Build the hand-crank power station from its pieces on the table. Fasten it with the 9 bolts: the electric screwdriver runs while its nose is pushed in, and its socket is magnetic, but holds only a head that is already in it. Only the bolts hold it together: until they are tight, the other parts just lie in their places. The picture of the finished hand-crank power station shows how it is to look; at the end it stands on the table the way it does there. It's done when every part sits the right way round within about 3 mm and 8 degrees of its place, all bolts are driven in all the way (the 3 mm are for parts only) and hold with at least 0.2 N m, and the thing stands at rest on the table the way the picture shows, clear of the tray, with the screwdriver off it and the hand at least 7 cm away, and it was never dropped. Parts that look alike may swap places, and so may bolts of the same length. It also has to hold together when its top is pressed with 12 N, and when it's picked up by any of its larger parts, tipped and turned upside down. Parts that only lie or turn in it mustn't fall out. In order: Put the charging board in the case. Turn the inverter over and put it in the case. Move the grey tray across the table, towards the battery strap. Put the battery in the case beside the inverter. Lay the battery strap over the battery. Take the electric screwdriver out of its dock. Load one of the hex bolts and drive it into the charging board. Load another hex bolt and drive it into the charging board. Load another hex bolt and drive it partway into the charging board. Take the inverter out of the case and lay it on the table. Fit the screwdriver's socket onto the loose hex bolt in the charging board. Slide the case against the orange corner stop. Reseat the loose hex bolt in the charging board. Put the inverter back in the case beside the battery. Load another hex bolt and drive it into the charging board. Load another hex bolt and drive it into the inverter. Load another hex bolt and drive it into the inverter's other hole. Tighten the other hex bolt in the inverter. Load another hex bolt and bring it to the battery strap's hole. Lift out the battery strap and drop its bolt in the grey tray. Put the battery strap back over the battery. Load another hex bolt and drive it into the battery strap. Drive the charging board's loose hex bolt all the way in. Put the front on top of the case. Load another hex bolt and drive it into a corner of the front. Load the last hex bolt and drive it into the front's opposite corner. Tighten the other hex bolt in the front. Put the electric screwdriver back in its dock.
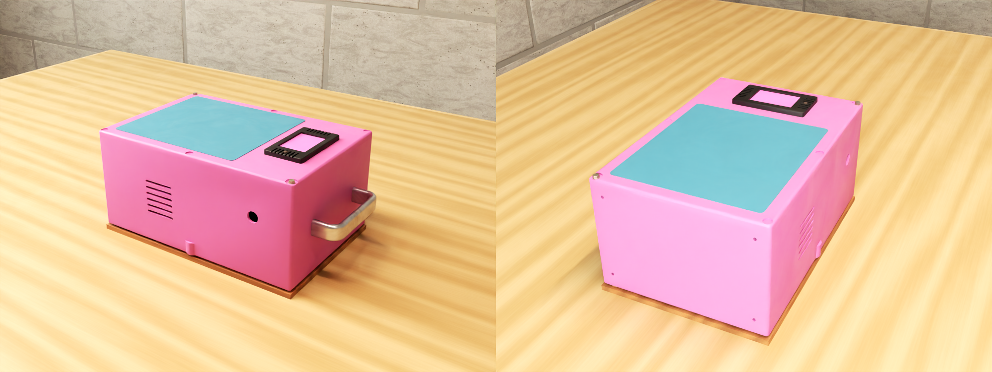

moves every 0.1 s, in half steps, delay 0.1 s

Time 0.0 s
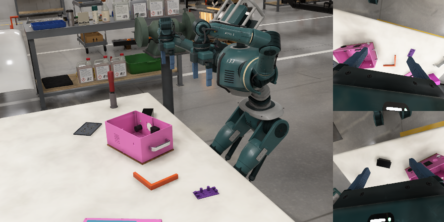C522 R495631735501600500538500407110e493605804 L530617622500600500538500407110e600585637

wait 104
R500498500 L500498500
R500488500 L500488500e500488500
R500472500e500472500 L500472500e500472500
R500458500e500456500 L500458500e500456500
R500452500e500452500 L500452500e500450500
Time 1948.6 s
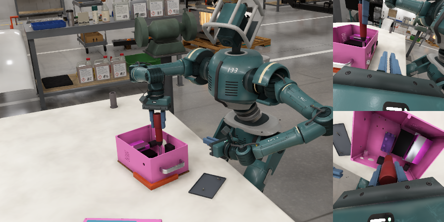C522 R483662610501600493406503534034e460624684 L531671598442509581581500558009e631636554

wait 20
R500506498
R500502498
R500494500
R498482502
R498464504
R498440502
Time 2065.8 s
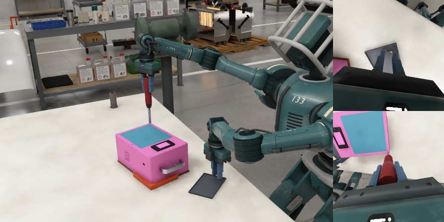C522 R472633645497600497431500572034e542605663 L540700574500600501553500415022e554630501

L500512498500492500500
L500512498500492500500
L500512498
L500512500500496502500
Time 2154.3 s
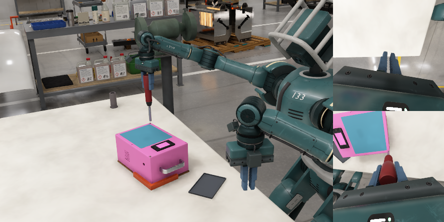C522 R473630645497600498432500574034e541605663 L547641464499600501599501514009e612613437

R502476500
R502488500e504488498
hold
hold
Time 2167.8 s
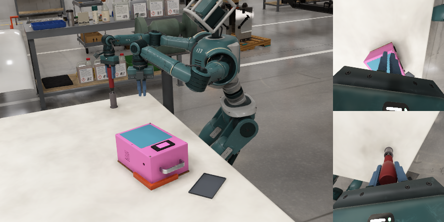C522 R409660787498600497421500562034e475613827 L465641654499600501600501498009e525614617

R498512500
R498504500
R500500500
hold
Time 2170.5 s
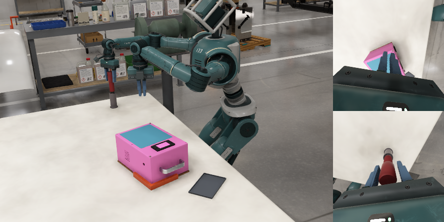C522 R409665787497600496421500562052e475616827 L465641654499600501600501498009e525614617

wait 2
R502496500
R502490500
R500476500
R500460502
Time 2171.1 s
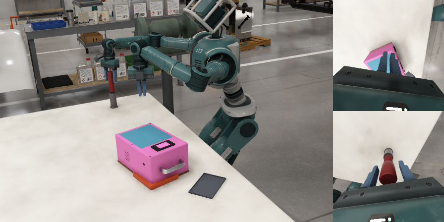C522 R409664787497600497421500562056e475615828 L465641654499600501600501498009e525614617

R500446502
R500438502
R502436502500500498500
R504440500
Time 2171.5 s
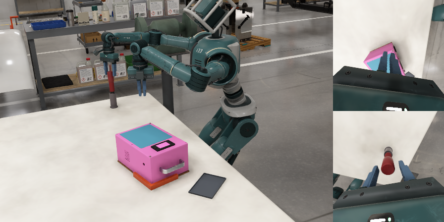C522 R409654788497600496421500562056e475610826 L465641654499600501600501498009e525614617

R502452500
R500468500
R500482500
hold
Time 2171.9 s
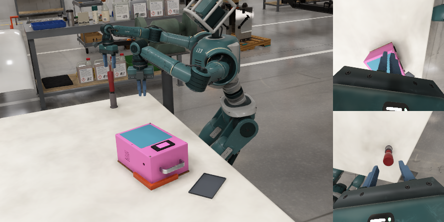C522 R409643788498600496421501562056e475606824 L465641654499600501600501498009e525614617

R500498500
hold
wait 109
L502500502500500500540
L506498508500500500540
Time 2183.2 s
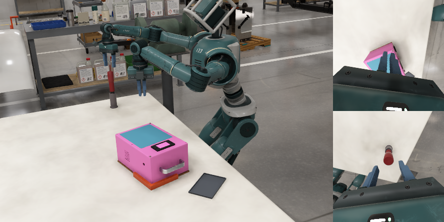C522 R410643788498600496421501562056e475605823 L465641654499600501600501498009e525614617

L513496517500500500540
L523492529500500500540
L531490537500500500540
L534490541
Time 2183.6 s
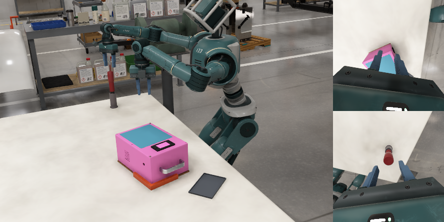C522 R410643788498600496421501562056e475605823 L468640658499600501600501498039e525613617

L534492541
L533492539
L527492533
L519494525
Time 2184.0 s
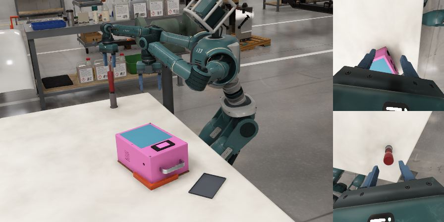C522 R410643788498600496421501562056e475605823 L475638666499600501600501498070e525612618

L509496514
L504498506
hold
hold
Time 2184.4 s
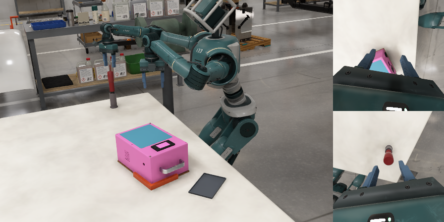C522 R410643788498600496421501562056e475605823 L478637670499600501600501498070e524612618

hold
hold
hold
hold
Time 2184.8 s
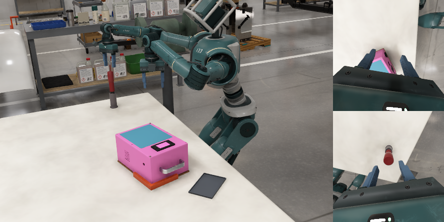C522 R410643788498600496421501562056e475605823 L478637670499600501600501498070e524612618

hold
hold
hold
hold
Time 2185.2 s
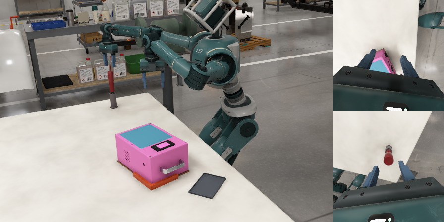C522 R410643788498600496421501562056e475605823 L478637670499600501600501498070e524612618

done
